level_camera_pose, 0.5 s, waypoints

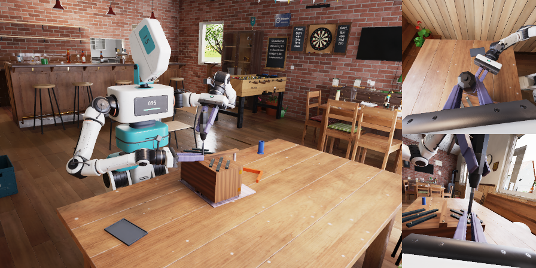R 15 472 1173, 96 7 27, 27 0 -96, 12. L 18 341 1168, -32 82 -47, -83 1 56, 34. Base. Camera 1457, 1 30 96, 100 -4 0
R504618543596507527527500404012 L505585542468582453417501556034 B500500500

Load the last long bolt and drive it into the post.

R500618542596507527527500404012 L504584542468582453418500557024
